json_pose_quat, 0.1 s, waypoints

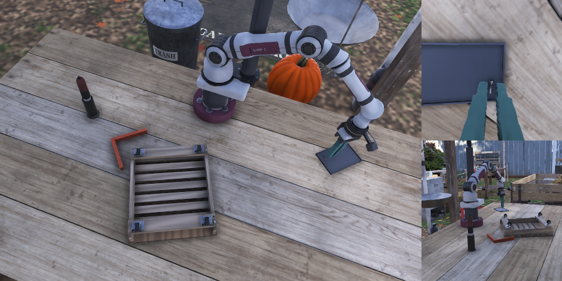R 79 476 49, 9 -10 -99, 64 -75 14, 10. Camera 806 200 986, -54 -13 -83, -33 94 7
{"arm": {"position": [0.079, 0.476, 0.049], "rotation": [0.064, 0.936, 0.344, 0.025], "gripper": 0.010}}

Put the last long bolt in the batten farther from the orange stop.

{"arm": {"position": [0.081, 0.474, 0.028], "rotation": [0.065, 0.937, 0.342, 0.023]}}
